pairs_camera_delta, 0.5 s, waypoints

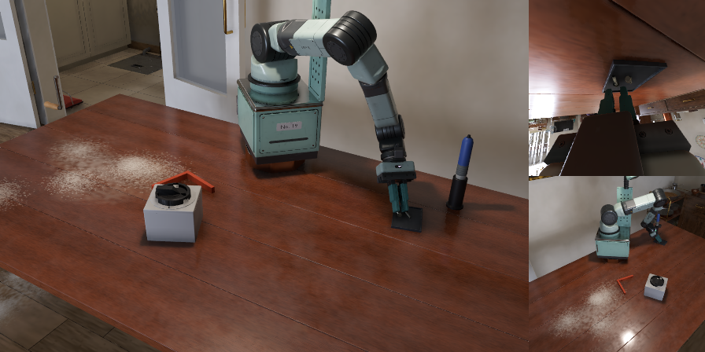R 368 85 1461, 7 97 -23, 99 -5 11, 14. Camera 820, 1 -87 -49

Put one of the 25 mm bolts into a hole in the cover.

position x=+0 y=+10 z=+1 rotation rx=-0.1 ry=+0.0 rz=-0.1
